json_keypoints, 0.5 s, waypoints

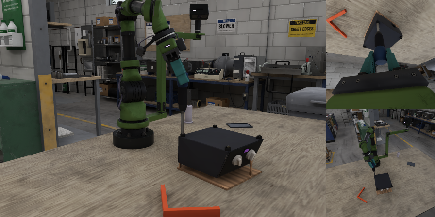R 317 -95 293, 35 24 -91, -54 84 1, 34. Camera 821 -805 378, -62 76 -20, 77 64 0
{"arm": {"points": [275.4, -123.2, 402.1, 332.0, -117.4, 293.0, 302.4, -71.9, 293.5]}}

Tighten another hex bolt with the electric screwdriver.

{"arm": {"points": [275.1, -123.0, 398.0, 322.9, -103.4, 289.2, 311.5, -85.9, 289.3]}}
